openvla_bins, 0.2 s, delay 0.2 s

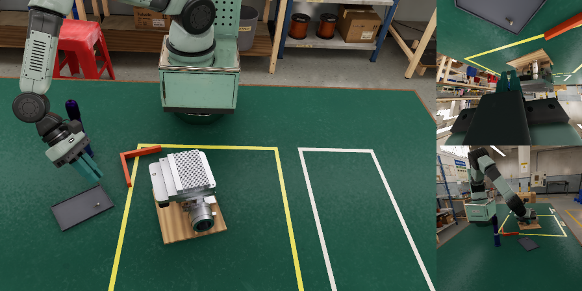R -316 79 944, 56 77 32, 29 -54 79, 8. Camera 869, 5 -72 -70

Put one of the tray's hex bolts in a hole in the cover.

161 123 121 130 93 145 15
